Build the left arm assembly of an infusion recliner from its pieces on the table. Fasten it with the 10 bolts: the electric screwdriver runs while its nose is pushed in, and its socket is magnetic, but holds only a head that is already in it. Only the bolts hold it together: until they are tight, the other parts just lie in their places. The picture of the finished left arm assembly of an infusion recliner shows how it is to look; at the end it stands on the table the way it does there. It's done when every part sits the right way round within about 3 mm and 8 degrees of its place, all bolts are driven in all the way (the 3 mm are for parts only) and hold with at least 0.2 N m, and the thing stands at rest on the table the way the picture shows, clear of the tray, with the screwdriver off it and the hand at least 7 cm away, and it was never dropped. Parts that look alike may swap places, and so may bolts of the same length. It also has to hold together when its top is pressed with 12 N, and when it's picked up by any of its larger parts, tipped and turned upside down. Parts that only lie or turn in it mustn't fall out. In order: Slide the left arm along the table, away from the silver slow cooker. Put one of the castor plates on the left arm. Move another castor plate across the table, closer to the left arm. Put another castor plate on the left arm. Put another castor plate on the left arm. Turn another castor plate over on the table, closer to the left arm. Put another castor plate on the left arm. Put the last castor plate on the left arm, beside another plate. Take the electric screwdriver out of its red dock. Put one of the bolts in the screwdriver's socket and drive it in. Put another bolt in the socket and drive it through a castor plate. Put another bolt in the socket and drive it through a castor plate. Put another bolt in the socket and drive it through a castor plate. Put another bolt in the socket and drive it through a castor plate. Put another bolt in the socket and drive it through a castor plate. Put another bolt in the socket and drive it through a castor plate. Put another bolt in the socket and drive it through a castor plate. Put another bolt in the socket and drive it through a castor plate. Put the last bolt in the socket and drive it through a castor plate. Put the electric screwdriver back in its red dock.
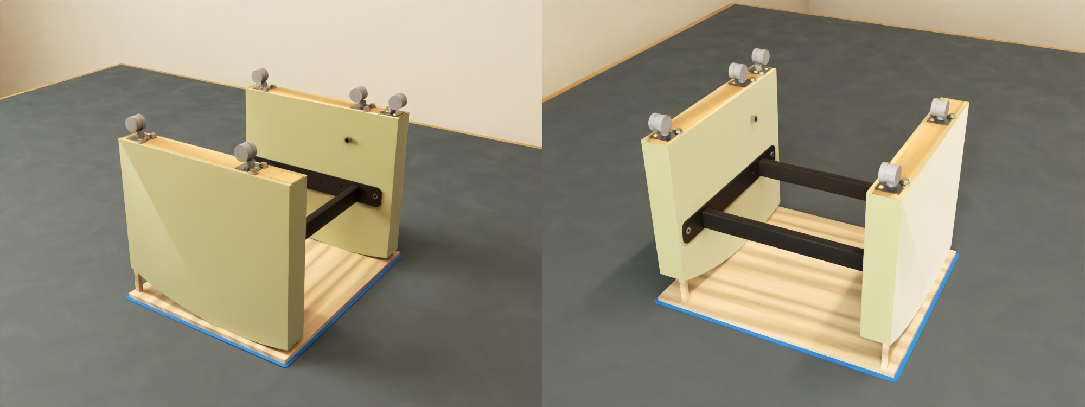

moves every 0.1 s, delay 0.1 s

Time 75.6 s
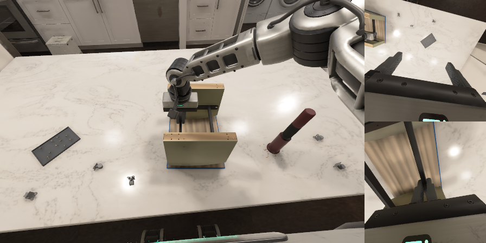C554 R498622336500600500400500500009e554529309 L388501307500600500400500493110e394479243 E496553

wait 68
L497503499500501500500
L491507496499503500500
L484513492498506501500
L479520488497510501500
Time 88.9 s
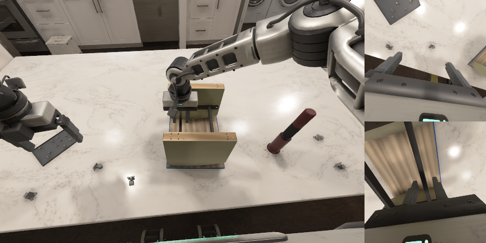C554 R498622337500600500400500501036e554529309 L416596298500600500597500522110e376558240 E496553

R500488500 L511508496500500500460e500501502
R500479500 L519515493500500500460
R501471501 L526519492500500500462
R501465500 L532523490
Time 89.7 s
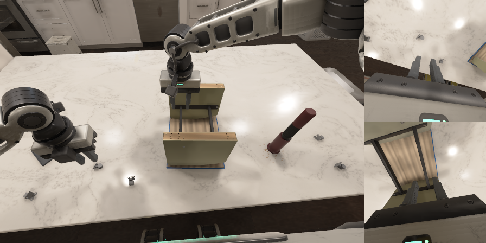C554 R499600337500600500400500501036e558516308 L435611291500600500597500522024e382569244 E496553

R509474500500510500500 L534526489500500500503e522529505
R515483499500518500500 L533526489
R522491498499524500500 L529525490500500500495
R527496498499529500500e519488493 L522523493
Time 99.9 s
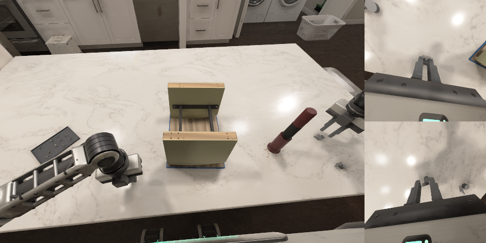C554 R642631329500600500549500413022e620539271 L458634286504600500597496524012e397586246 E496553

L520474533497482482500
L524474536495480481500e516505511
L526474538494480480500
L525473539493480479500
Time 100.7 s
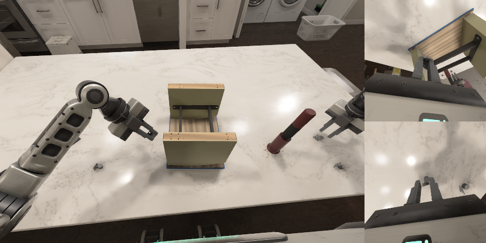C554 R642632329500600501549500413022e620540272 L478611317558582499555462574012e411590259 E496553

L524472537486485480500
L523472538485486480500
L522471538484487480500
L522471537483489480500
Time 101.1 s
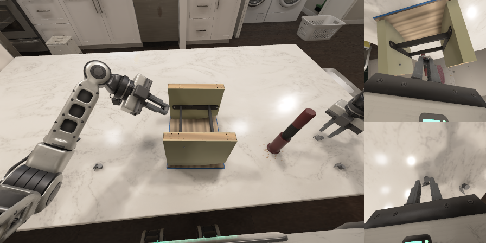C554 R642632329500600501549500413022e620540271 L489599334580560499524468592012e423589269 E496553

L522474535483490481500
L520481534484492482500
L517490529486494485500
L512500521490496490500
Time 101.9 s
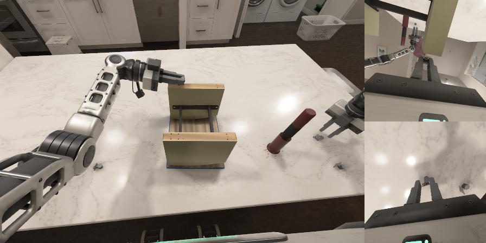C554 R642632329500600501549500413022e620540272 L502589356597523501499500600012e440580284 E496553

hold
hold
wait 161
L501502500
L502503500
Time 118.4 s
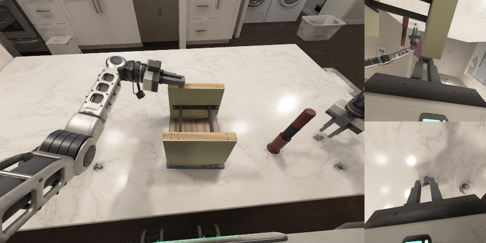C554 R642632329500600500549500413022e620540271 L502589356597523501499500600012e440580284 E496553

L502504501
L501504501
L500503500
L500503500
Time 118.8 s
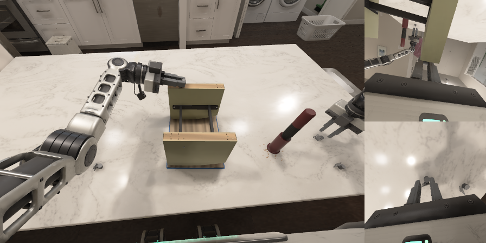C554 R642632329500600500549500413022e620540271 L502591356597523500500500600012e440580284 E496553

hold
L500502500
hold
hold
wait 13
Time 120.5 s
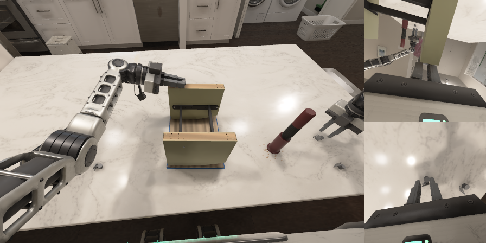C554 R642632329500600501549500413022e620540272 L502592356597523501499500600012e440580284 E496553

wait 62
L500501500500500500515
L500501500500500500510
hold
hold
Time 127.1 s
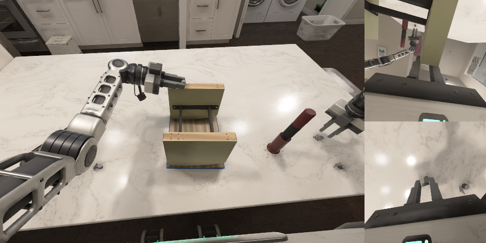C554 R642632329500600500549500413022e620540271 L502592356597523501499500600022e440580284 E496553

hold
L498499500
L495498500
L490497500
L484495499
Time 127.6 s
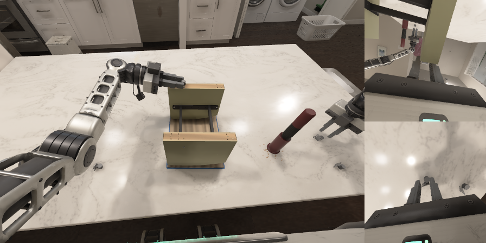C554 R642632329500600501549500413022e620540272 L501591356597523501499500600022e440580284 E496553

L479493494
L476491488
L474488479
L474488472500500500500
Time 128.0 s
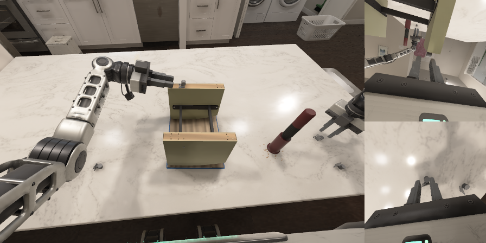C554 R642632329500600501549500413022e620540271 L491588352597523501499500600022e434582281 E496553

L475494468500500501500
L476501468501500503500
L478511471502500509500
L479521474504499516500
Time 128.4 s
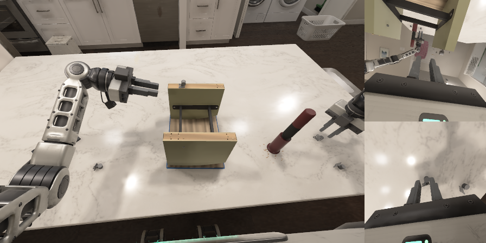C554 R642632329500600501549501413022e620540272 L480586338596528502498499600022e425590269 E496553

L480526478505498523500
L480527480506498528500e478501482
L480526481506498530500
R500500500 L479525481506499531500
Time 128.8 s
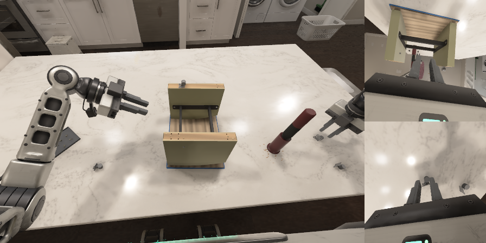C554 R642632329500600501549501413022e620539271 L471597328579560509497489599022e415592259 E496553

L478524481506499532500
L478524481505499532500
L478523481504500531500
L477522481503500531500
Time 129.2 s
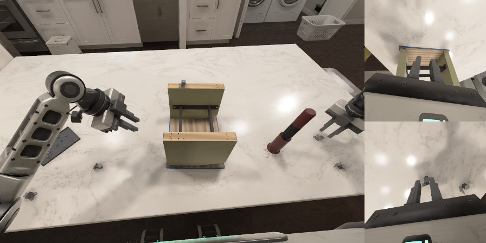C554 R642632329500600500549500413022e620539271 L461608320542590516503481598022e406589255 E496553

L477521481502500532500
L477520481502501532500e501498504
L477519481501501532500
L478518481500500531500
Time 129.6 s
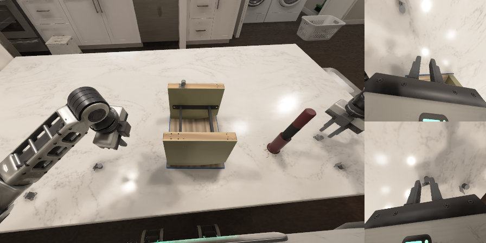C554 R642632329500600500549500413022e620539271 L451618311495598519513481597022e403587255 E496553

L483514484500500526500e503497510
L488511487499500520500e494482522
L488511488499500518500e489467535
L486511488499500518500e494461541
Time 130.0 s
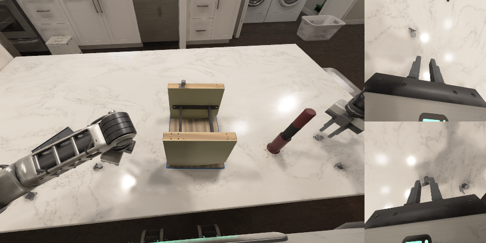C554 R642632329500600501549500413022e620539271 L444624305460589519519488597022e403584261 E496553

L486511487498500519500e504463541
L486511487497499519500e514468539
L484511488497499518500e518477531
L482512490498499516500e517487520
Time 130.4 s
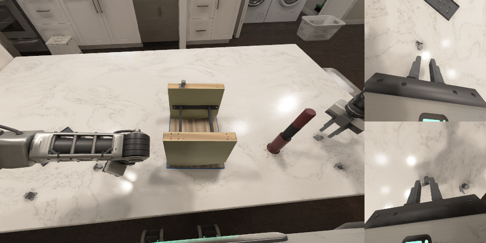C554 R642632329500600500549500413022e620539271 L438629299435574517521495598022e404568278 E496553

L484511493499499512500e512494511
L489509497e505496506
L494505499499500501500
hold
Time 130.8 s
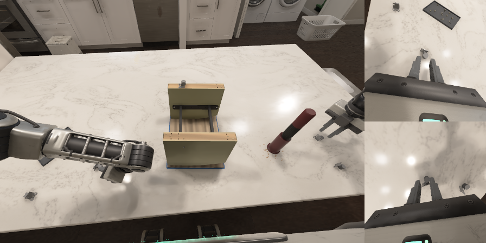C554 R642632329500600501549500413022e620539271 L432633297425564516520499598022e409564284 E496553

L500501500
R500500500
hold
hold
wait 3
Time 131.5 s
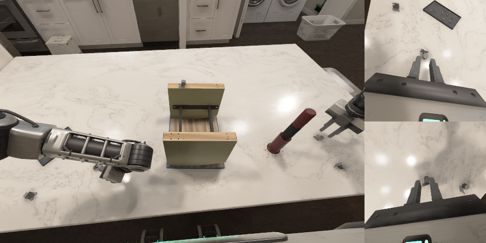C554 R642632329500600500549500413022e620539271 L432633297425565515520500598022e409564284 E496553

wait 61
R500501500
R500504500
R501507499
R501510499500499500500
R501512499
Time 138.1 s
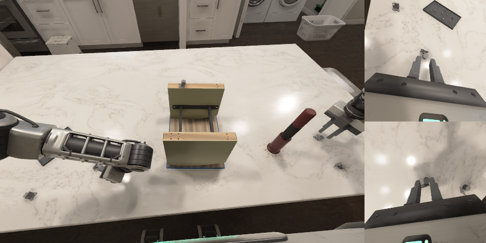C554 R642634329500600500549500413022e619540272 L432633297425565515520500598022e409564284 E496553

R501513499
R501511499
R500508501
R500504501
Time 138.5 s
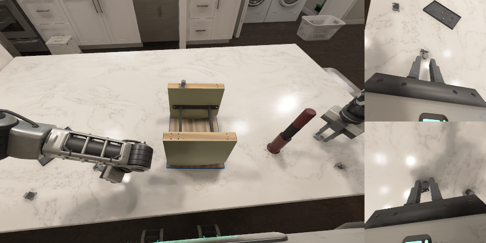C554 R642639329500600500550500413022e618544274 L432633297425565515520500598022e409564284 E496553

hold
hold
R500500499499500500478
hold
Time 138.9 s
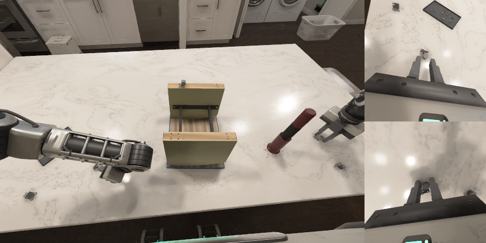C554 R642640329500600500550500413022e617545274 L432633297425565515520500598022e409564284 E496553

R500500500500500500500
hold
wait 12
R500500500
R500496501
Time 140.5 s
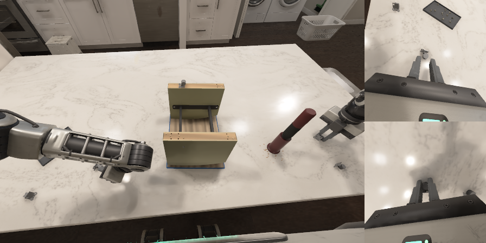C554 R642640329500600500550500413014e617545274 L432633297425565515520500598022e409564284 E496553

R499492501500502500500
R496489501500507500500
R493488501500512500500
R488491503500520500500
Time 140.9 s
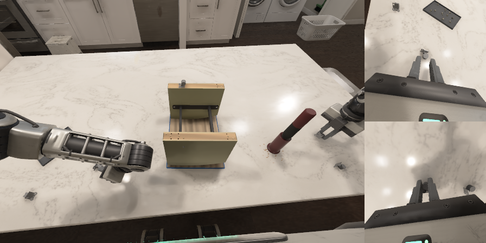C554 R641636329500600500543500410014e618542273 L432633297425565515520500598022e409564284 E496553

R484495504500527500500
R481498504500530500500
R480500504500532500500
R480500505500532500500
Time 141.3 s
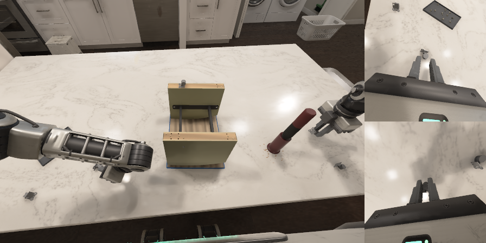C554 R634634331500600500504500400014e619539272 L432633297425565515520500598022e409564284 E496553

R480499506500532501500
R480499505500533501500
R480499505500533500500
R479499505500532500500
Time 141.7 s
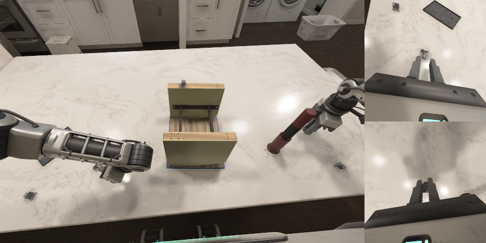C554 R625634333500600500455500411014e619538274 L432633297425565515520500598022e409564284 E496553

R480500505500532500500
R482501504500531500500
R483503504500527500500
R487506504500520500500
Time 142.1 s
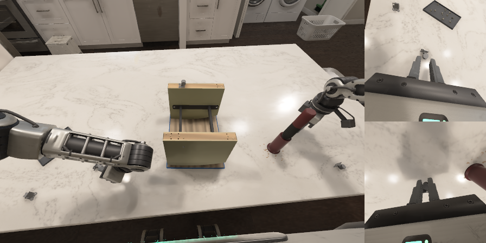C554 R616634335500600501419501441014e617537276 L432633297425565515520500598022e409564284 E496553

R492508502500513500500
R497508500500507501500
R499507500
R500504500500500500500
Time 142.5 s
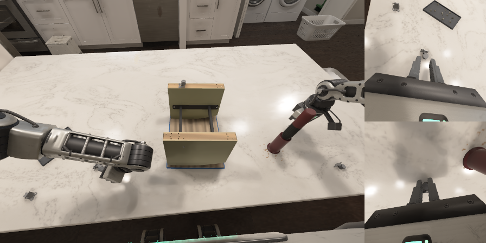C554 R613637336500600500410500456014e615538279 L432633297425565515520500598022e409564284 E496553

R500501500
hold
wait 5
R500501500
R500503500
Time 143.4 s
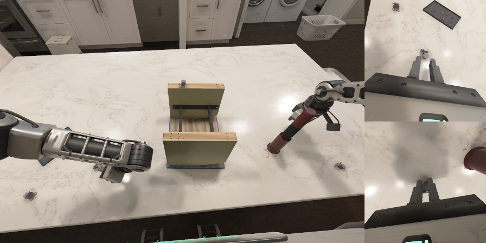C554 R613638336500600500411500455014e615538279 L432633297425565515520500598022e409564284 E496553

R500504500
R500503500
R500502500
hold
